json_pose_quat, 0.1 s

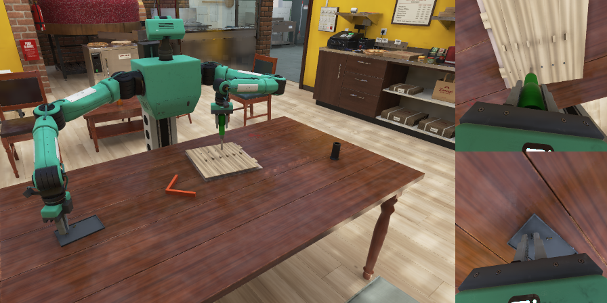R 602 -674 29, 0 0 -100, -85 53 0, 12. L 376 140 161, 0 0 -100, -51 -86 0, 37. Base. Camera 1598 -678 747, -73 51 -45, 57 82 1
{"right": {"position": [0.602, -0.674, 0.029], "rotation": [0.002, 0.483, -0.875, -0.001], "gripper": 0.012}, "left": {"position": [0.376, 0.140, 0.161], "rotation": [0.002, -0.964, 0.264, 0.001], "gripper": 0.037}, "base": [0.000, 0.000, 0.000]}

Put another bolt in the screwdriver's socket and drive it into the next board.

{"right": {"position": [0.600, -0.677, 0.039]}, "left": {"position": [0.376, 0.140, 0.156], "rotation": [0.001, -0.964, 0.265, 0.000], "gripper": 0.000}}
